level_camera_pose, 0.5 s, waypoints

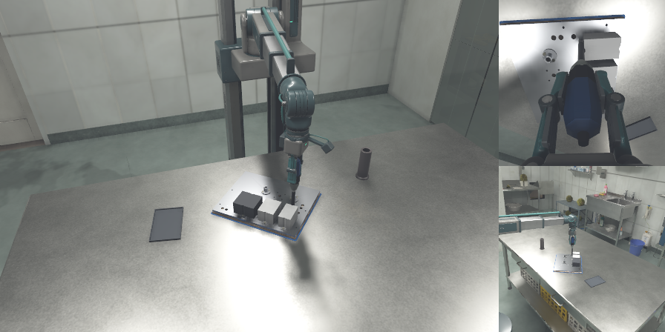R 108 664 910, -3 100 -5, -45 -6 -89, 30. Base. Camera 831, -2 57 82, 100 4 0
R527666478497600495455494411030 B500500500

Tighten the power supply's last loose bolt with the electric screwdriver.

R527668478497600496455495411020
